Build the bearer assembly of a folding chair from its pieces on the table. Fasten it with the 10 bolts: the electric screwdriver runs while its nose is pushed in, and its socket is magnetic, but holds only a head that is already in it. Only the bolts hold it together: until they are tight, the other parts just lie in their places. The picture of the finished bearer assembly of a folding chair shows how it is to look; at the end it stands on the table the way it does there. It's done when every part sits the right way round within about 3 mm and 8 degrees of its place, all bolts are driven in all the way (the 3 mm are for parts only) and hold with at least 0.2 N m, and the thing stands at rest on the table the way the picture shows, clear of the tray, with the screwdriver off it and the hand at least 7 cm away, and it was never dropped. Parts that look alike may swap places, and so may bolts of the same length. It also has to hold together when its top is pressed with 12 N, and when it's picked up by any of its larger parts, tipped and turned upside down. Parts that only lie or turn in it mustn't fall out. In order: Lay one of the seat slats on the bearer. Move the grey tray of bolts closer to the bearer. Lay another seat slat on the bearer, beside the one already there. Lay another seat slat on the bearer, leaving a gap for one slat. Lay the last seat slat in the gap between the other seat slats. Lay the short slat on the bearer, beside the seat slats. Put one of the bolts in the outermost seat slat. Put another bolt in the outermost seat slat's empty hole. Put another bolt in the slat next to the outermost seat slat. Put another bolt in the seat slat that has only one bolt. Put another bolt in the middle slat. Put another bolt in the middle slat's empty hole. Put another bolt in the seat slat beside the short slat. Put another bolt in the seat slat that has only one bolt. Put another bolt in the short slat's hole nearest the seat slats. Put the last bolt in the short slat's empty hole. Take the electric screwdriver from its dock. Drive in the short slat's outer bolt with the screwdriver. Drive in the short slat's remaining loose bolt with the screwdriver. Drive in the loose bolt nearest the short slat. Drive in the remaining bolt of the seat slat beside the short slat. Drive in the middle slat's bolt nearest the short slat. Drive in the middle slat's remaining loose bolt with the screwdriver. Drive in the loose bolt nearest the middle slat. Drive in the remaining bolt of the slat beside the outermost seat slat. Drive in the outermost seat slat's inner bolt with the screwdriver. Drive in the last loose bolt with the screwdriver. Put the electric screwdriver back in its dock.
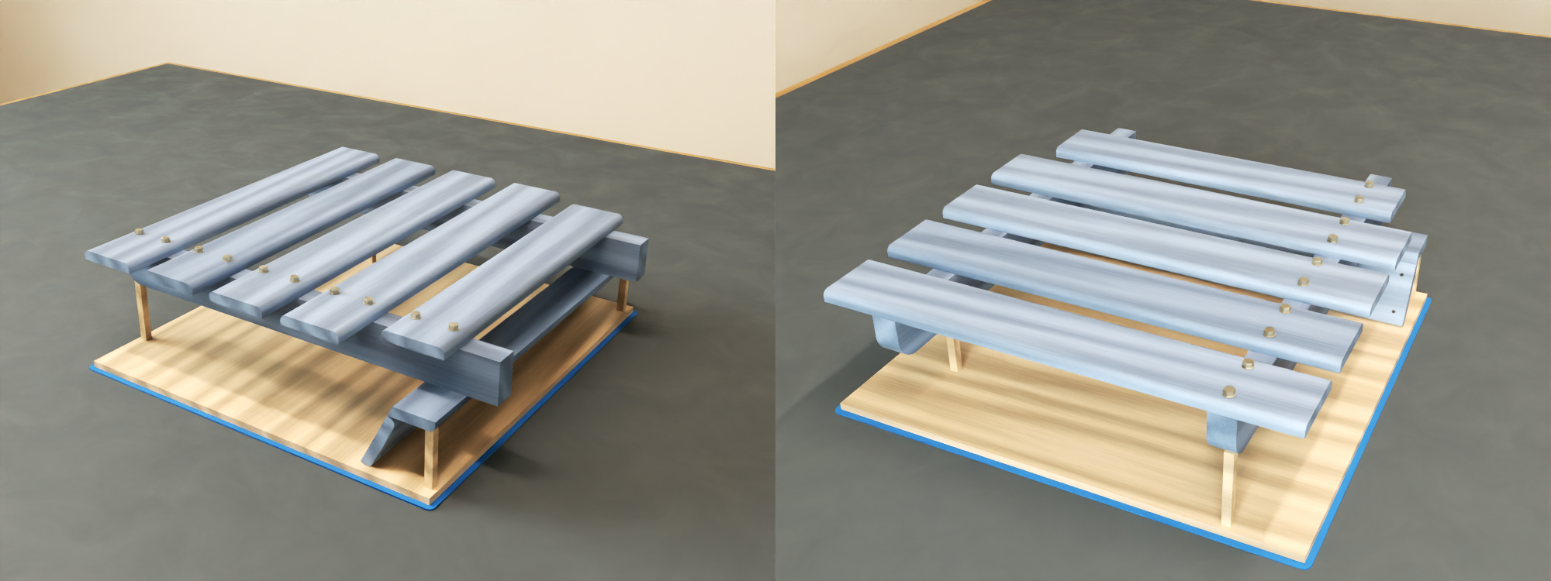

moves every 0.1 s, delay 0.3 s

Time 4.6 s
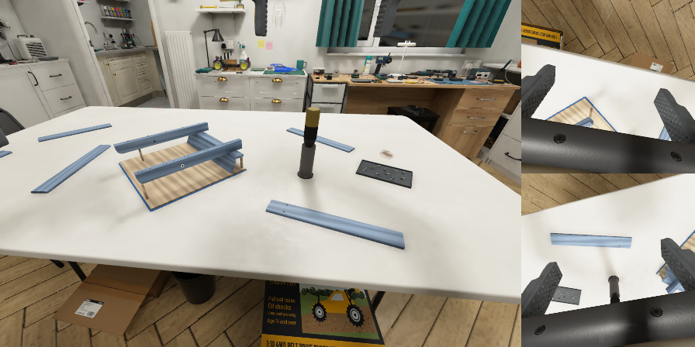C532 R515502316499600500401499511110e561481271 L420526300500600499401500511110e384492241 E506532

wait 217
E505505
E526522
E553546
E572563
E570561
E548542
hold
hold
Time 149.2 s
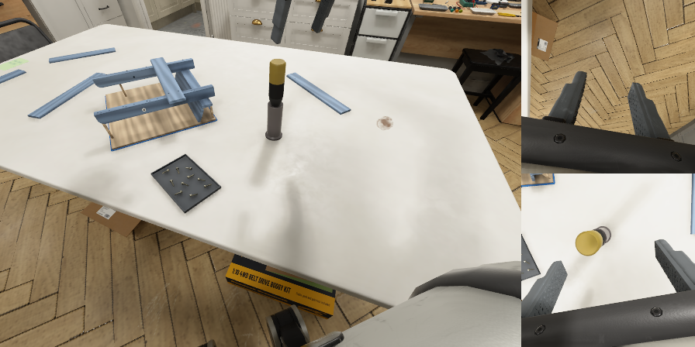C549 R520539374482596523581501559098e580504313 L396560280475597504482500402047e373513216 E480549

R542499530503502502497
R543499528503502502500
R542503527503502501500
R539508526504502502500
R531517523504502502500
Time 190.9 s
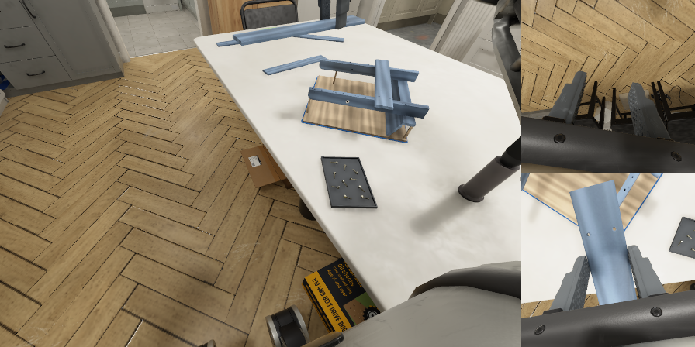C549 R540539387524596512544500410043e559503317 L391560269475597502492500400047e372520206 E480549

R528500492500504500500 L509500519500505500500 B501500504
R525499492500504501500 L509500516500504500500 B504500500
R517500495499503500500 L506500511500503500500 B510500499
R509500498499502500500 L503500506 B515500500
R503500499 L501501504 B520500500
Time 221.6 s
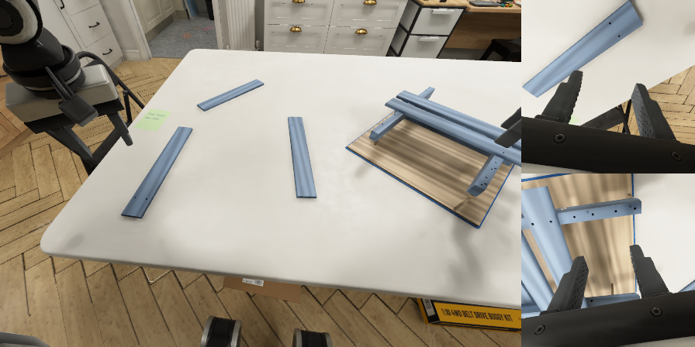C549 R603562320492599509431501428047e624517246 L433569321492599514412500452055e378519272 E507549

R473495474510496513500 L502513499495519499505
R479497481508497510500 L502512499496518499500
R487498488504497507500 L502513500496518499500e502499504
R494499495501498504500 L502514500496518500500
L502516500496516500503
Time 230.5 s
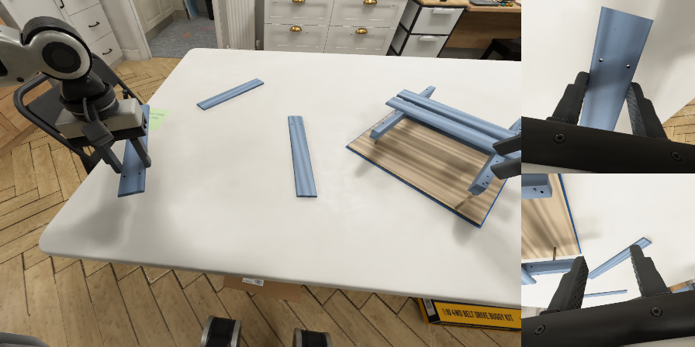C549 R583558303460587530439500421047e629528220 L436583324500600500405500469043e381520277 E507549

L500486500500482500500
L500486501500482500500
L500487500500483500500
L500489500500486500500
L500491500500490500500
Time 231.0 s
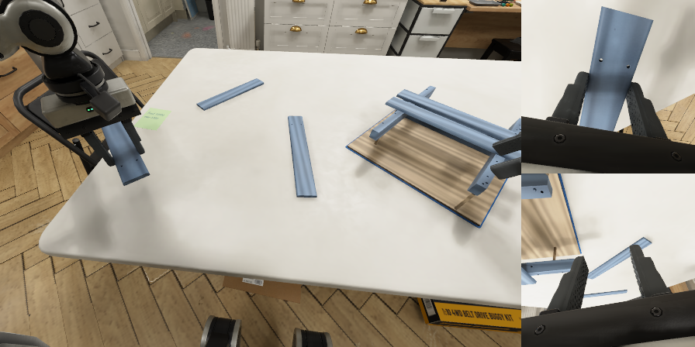C549 R583558303460587530439500421047e629528220 L436575324501600500420500439043e381518276 E507549

L501495501500495500500
hold
L500500500
hold
hold
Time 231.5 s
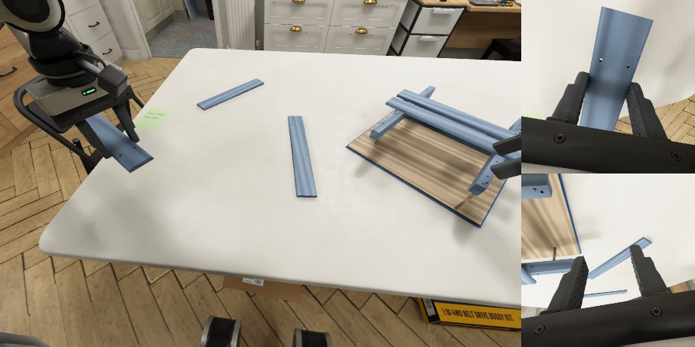C549 R583558303460587530439500421047e629528220 L436570324501600499436500423043e381517276 E507549

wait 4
B500500498
R503500498500501500500 L503500502 B500500490
R507500494500502500500 L508500505500502501500 B500500479
R511500489501504500500 L514499508500504501500 B500500468
R513500486501505500500 L518499509500505500500 B500500458
R513500484500505500500 L518500509501504500500 B500500448
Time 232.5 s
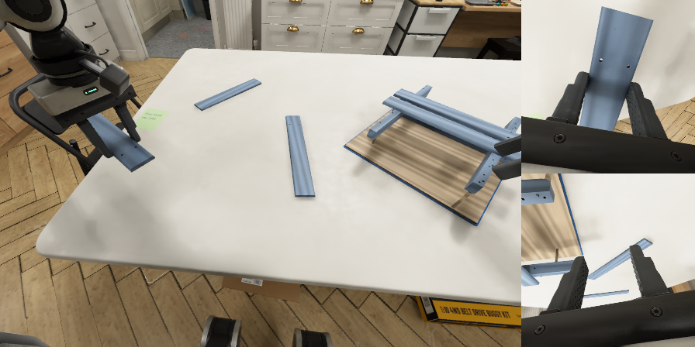C549 R584558302461587530438500421047e629528221 L437570325501600499436500424043e381516276 E507549

R513500485499504500500 L518500508501504500500 B500500439
R512500486500504500500 L516500508500504500500 B500500432
R510500488500504500500 L514500507500504500500 B500500427
R508500490500503500500 L512499505500503500500 B500500423
R506500492499502500500 L510499504501503500500 B500500421
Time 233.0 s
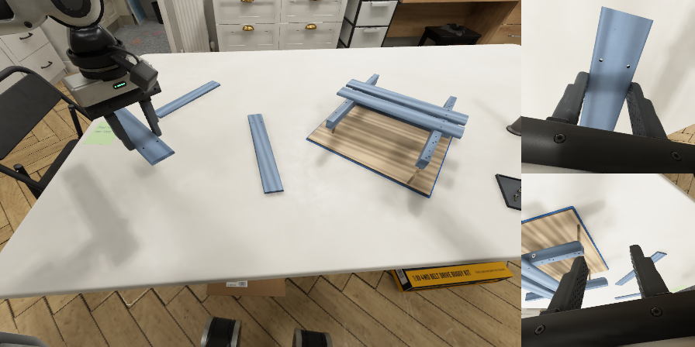C549 R591558294464587534432500427047e627534209 L446570330500600499429500430043e389514286 E507549

R504501494500502500500 L507500503 B500500419
R502501496 L504500502500501500500 B500500419
B500500421
R499500501 L498500499 B500500426
R497500504499499500500 L495500498501499500500 B500500431
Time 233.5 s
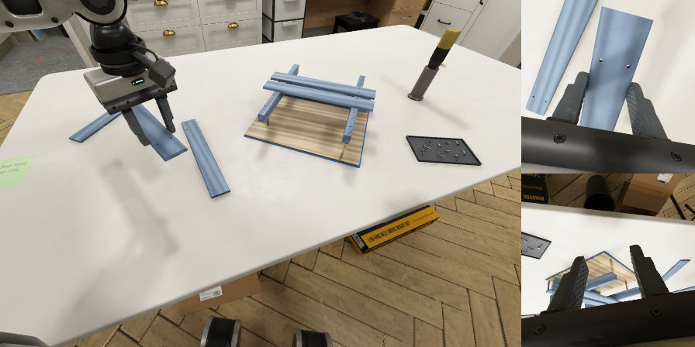C549 R594558290465586536429500430047e626536208 L451570332500600500426500433043e390513286 E507549

R495500507499498500500 L492500497501498500500 B500500437
R493500509500497500500 L490500496500497500500e493498492 B500500445
R492500510500497500500 L487500494500497500500 B500500454
R490500512500496500500 L485499493500496500500 B500500464
R488500514500495500500 L483500492500495500500 B500500475
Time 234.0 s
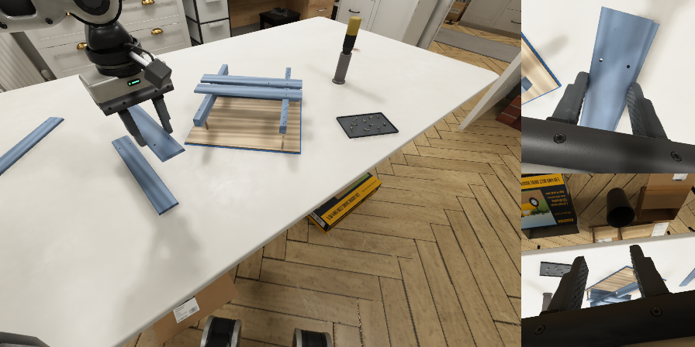C549 R592558293464587535430500428047e627534207 L448570331500600500428500431043e390513287 E507549

R487499515500495500500 L482500491500495500500 B500500486
R486499515500495500500 L481500490500495500500
R487500514500496500500 L483500491500496500500
R491500510500497500500 L488500493500497500500
R495500505 L494500496
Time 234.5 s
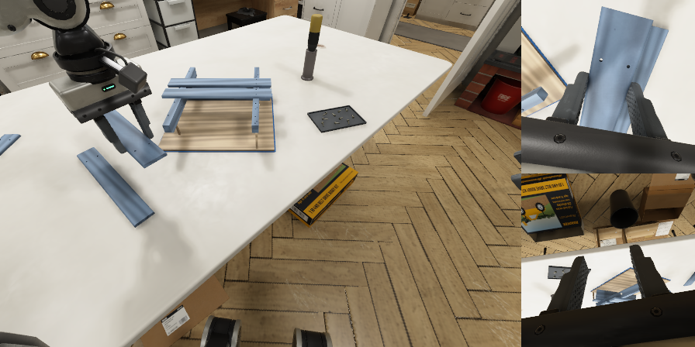C549 R587558299461587532436500423047e628531214 L440570327500600500433500426043e385515281 E507549

R498500502 L497500498500499501500
L499500500
hold
R500500500
hold
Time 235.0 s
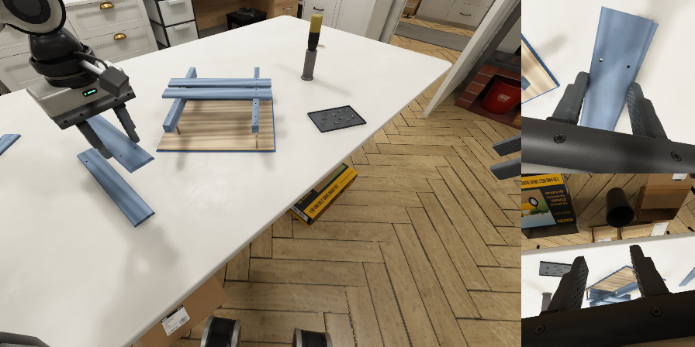C549 R583558303460587530439500421047e629528220 L436570324500600500436500423043e381517276 E507549

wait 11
L504500500500499500500
L513500501500496500500
L524500503500492500500
L536501505500488500500
L544501508500486500500
L548501511501485500500e534486532
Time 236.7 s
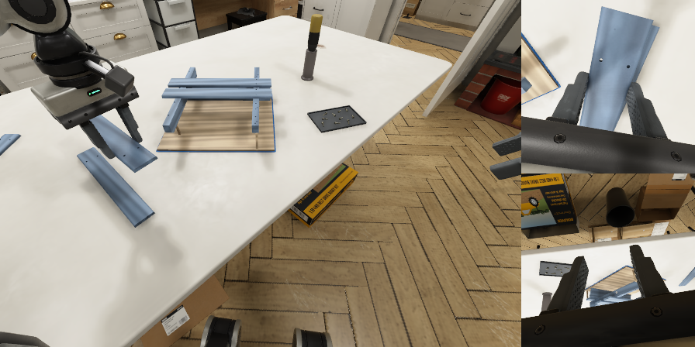C549 R583558303460587530439500421047e629528220 L438570324500600500438500422043e383516278 E507549

L547500515501484500500
L545500521501484500500
L542501527500485499500
L538502532500486499500
L534501536501487500500
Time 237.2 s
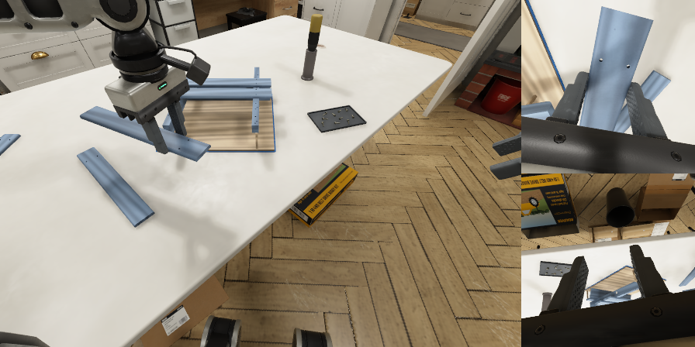C549 R583558303460587530439500421047e629528220 L460571329499600500460499408043e398510294 E507549

L531500538501487500500e543500518
L528501539501488500500
L525504538501489500500
L521509532500490500500
L513514520501494500500
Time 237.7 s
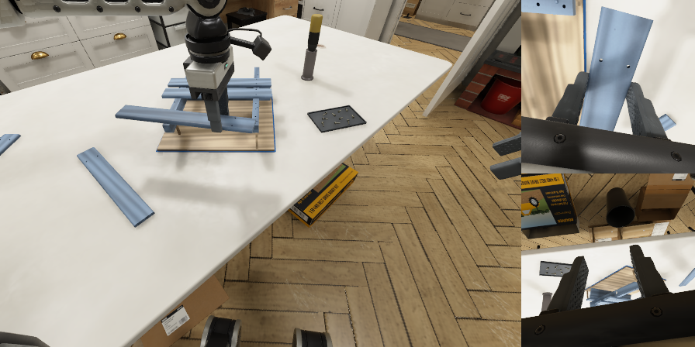C549 R583558303460587530439500421047e629528220 L480572346500600499485499401043e421510306 E507549

L504515509501498500500
L499509503
hold
hold
hold
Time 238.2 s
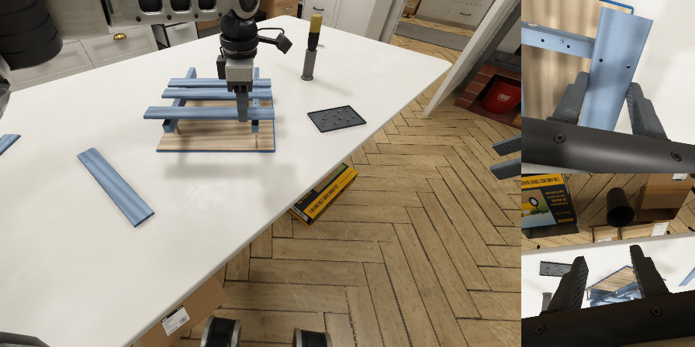C549 R583558303460587530439500421047e629528220 L490577359500600500500500400043e437515311 E507549

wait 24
L500504501500499500500
L499509501
L499509501
L500506501500499500500
hold
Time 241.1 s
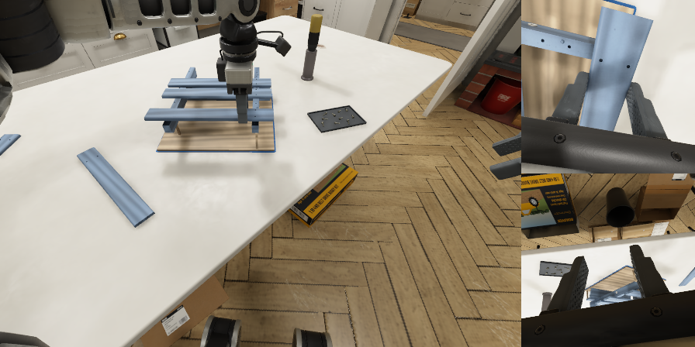C549 R583558303460587530439500421047e629528220 L489579360500600500500500400043e437516311 E507549

L501502500500498500500
L500501500500500500500
L500501500500502500500
hold
L500501499500500500500
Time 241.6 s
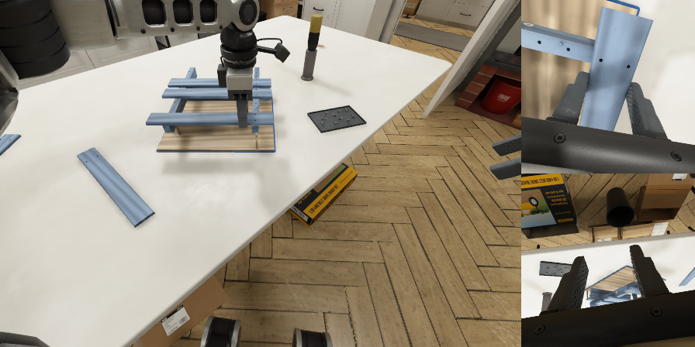C549 R583558303460587530439500421047e629528220 L489581360500600500502500400043e437517311 E507549

hold
hold
L500501500
hold
hold
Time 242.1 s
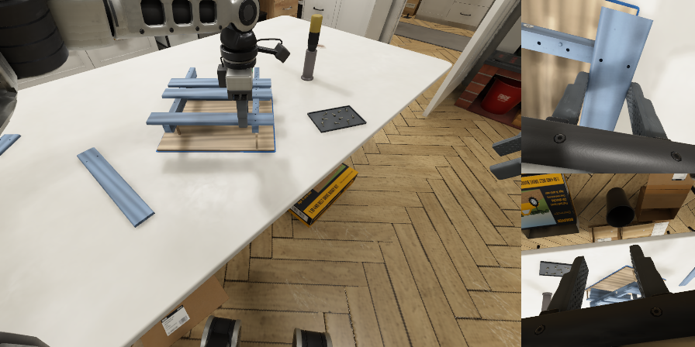C549 R583558303460587530439500421047e629528220 L489581360500600500500500400043e437517311 E507549

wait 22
L500501500500499500514
L500501500500499500505
hold
hold
hold
L500501500
L500499500
L500495500e502494499
L500489500
L500481500
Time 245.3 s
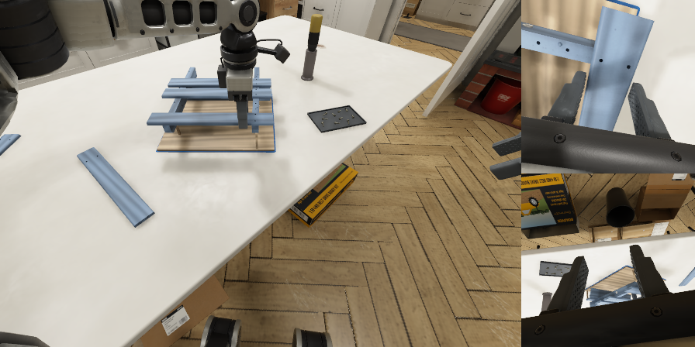C549 R583558303460587530439500421047e629528220 L489581360500600500501500400048e437517311 E507549

L500476500
L501478500
L501485500
L500492500
hold
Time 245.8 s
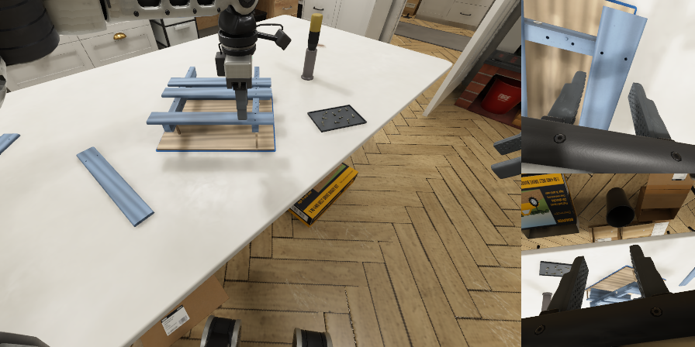C549 R583558303460587530439500421047e629528220 L489573360500600500501500400048e437513310 E507549

hold
hold
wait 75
L499498500500501500500
L497490500500503500500
L494484500500507500500
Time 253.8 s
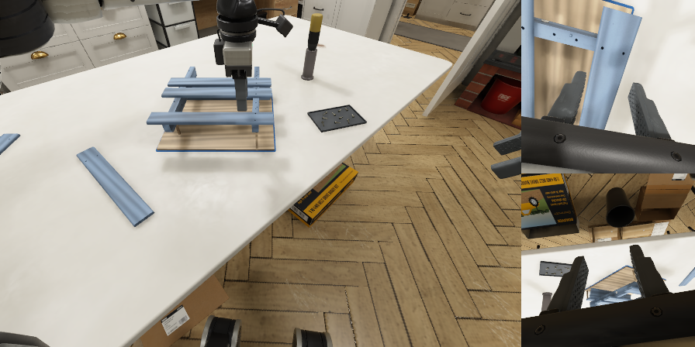C549 R583558303460587530439500421047e629528220 L490569360500600500501500400048e437511310 E507549

L490487498500512500500
L486493498500517500504
L484499498500519500500
L484502497500519500500e485498497
L484503497499519501500
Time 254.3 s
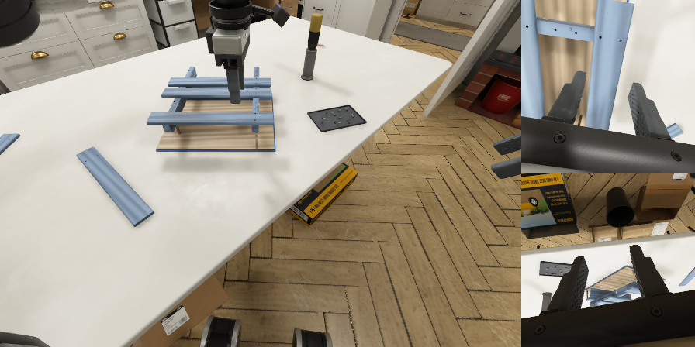C549 R583558303460587530439500421047e629528220 L485564359500600500484500401048e433509309 E507549

L483502497500519500500
L483504497500519500500
L484504497500519500500
L485503497500519500500
L485503497500518500500
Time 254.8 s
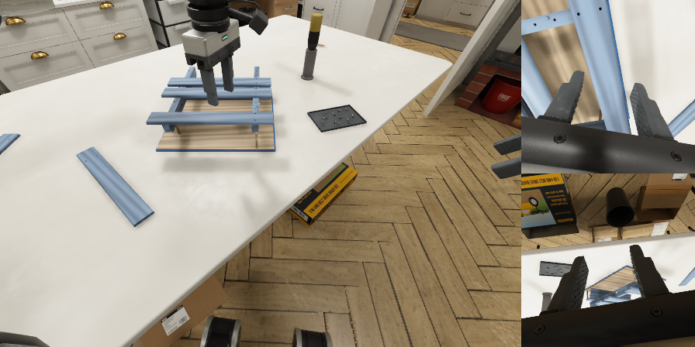C549 R583558303460587530439500421047e629528220 L478565358500600500453500411052e427509308 E507549

L484504497499518500500
L484504497499519501500
L484504497500519500500e486500495
L484503497500519500504
L484502497500519500500
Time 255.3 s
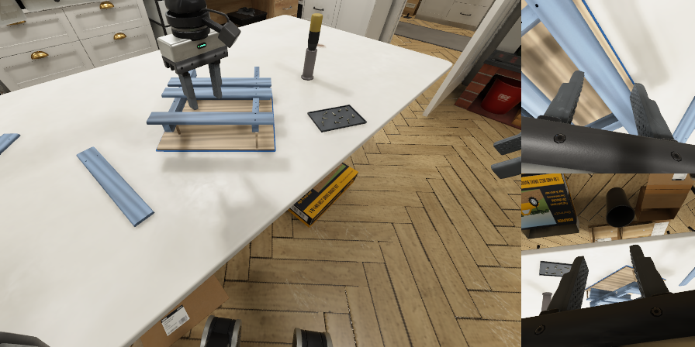C549 R583558303460587530439500421047e629528220 L469567356500600500426500433052e418512306 E507549

L485503497500519500500
L485503498500518500500
L484503497500519500500
L484502497500519500500
L483502497500519500500
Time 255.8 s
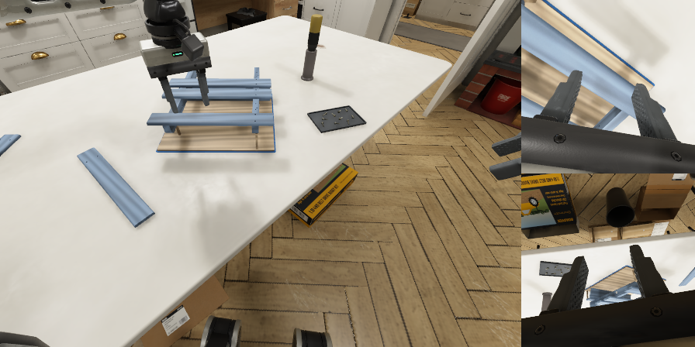C549 R583558303460587530439500421047e629528220 L460569355500600500406500466056e410514302 E507549

L484503497500519500503
L484503497500519501500
L484503497500519501497e490500493
L484503497500518500497
L484503497500518500500
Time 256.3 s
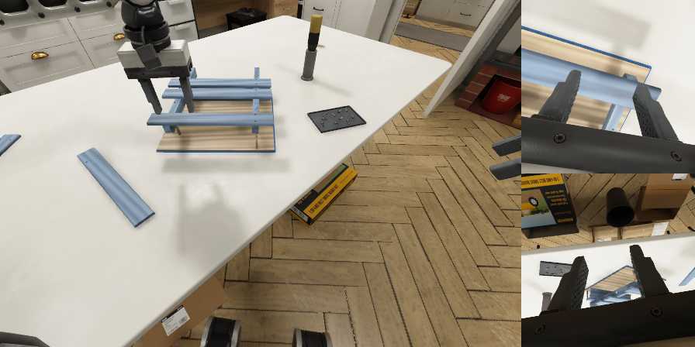C549 R583558303460587530439500421047e629528220 L452571353500600500400500501059e403516299 E507549

L484503498500519500500
L485503498500519500500
L484503497500519500500
L484503497500519500505
L484503498499519500500
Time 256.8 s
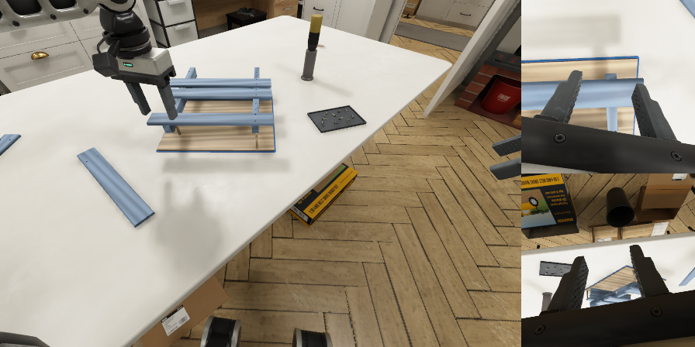C549 R583558303460587530439500421047e629528220 L444572352501600500405501531056e398517296 E507549

L484504498499519500497
L484504498500519500500
L484503497501519500500e492500492
L485502497500519500500
L485502497500519501500
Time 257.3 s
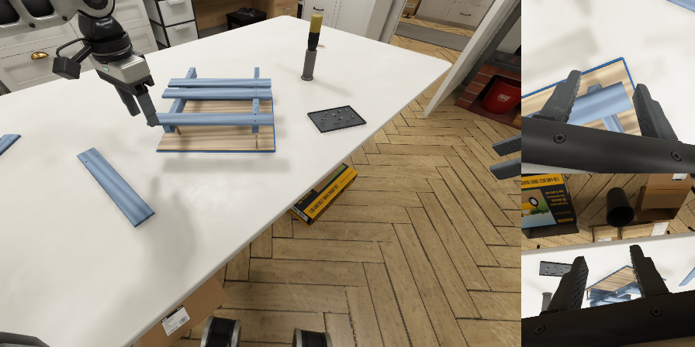C549 R583558303460587530439500421047e629528220 L436574350501600499422501562058e394519292 E507549

L484502498500519500500
L484502498500519500505
L484502498500518500503
L484503497500518500500
L484503497500519500500
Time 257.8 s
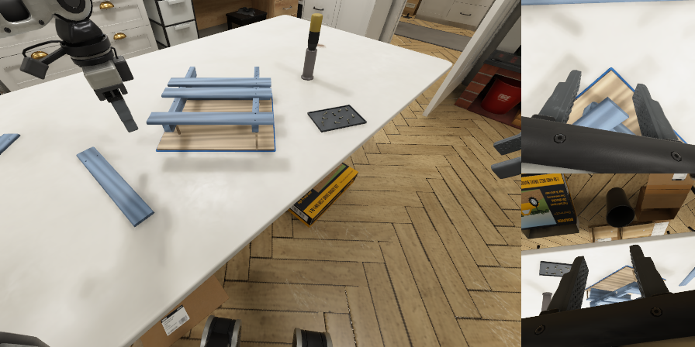C549 R583558303460587530439500421047e629528220 L426575349501600500451501587060e389520287 E507549

L484503497500519500500
L485503497500519500500
L485503498500519500500e495499493
L485503498500519501505
L484503498500519501500
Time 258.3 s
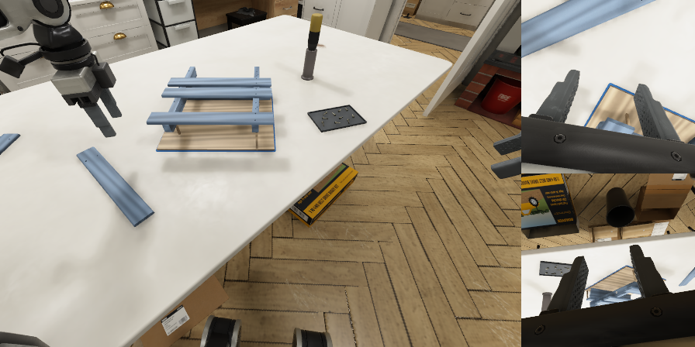C549 R583558303460587530439500421047e629528220 L418576347502600499484501599061e385522283 E507549

L484504497500519500500
L484504498500519500500
L484503498500519500500
L484502497500519500500
L484502496500519500500
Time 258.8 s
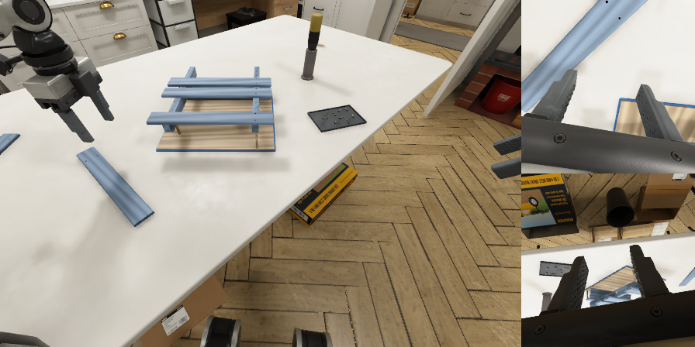C549 R583558303460587530439500421047e629528220 L410578346501600499516501599066e383523281 E507549

L484503496500519500503
L484504497500518500500
L484505497500518500497
L486507497500517500500
L490510498500512500500
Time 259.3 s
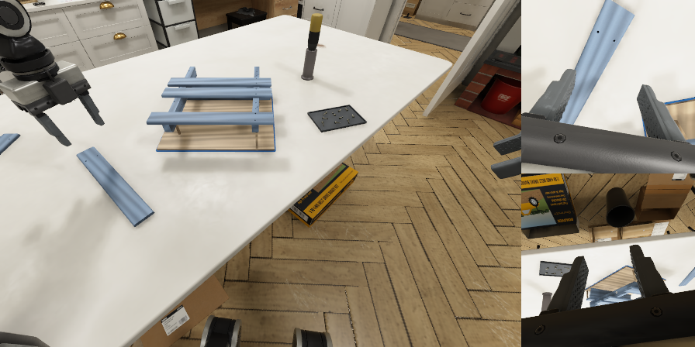C549 R583558303460587530439500421047e629528220 L401580345501600499552500586069e380525276 E507549

L494512499500507500500
L497508499
hold
hold
hold
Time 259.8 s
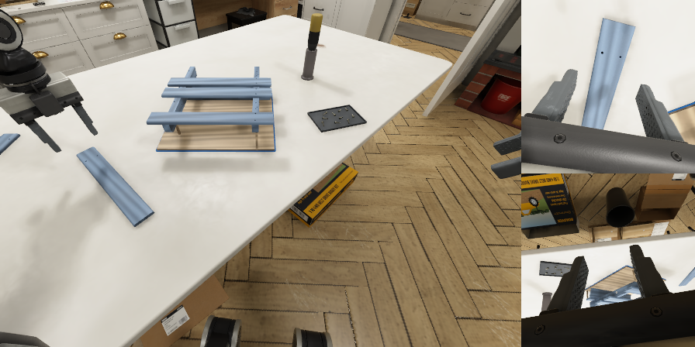C549 R583558303460587530439500421047e629528220 L396584344501600499567500574066e379526275 E507549

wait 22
L501502500500501500496
L503511498e499499499
Re500499500 L505521496500500500490
L506531494e499505498
L507536494
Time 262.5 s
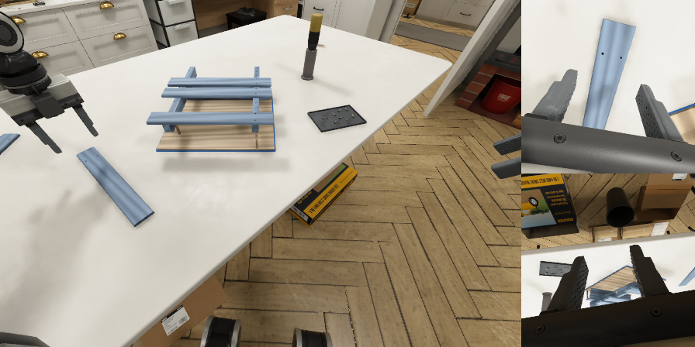C549 R583558303460587530439500421047e629528220 L397587343501600499568500574062e379527274 E507549

L506529496
L503520498
L501509500
hold
hold
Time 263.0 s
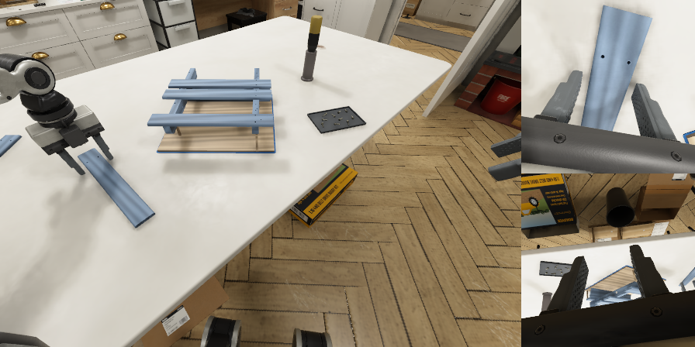C549 R583559303460587530439500421047e629528220 L399601341501600499567500574056e379530275 E507549

L500501500500500500474
hold
hold
hold
hold
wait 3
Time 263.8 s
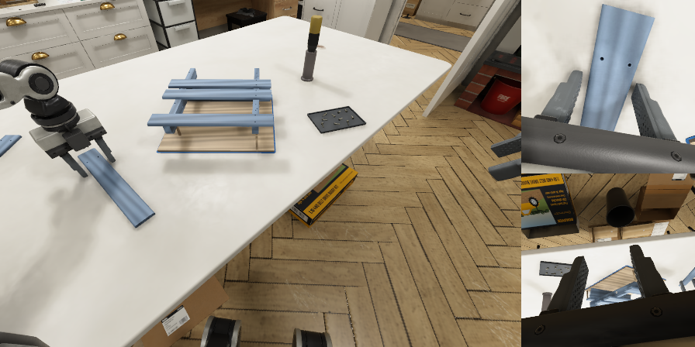C549 R583559303460587530439500421047e629528220 L400602341501600499567500574056e379531275 E507549

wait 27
L500496500500498500500
L500489500500494500500
L500479501500488500500
L500472501500484500500
L501468500500481500500
L500468499500481500500
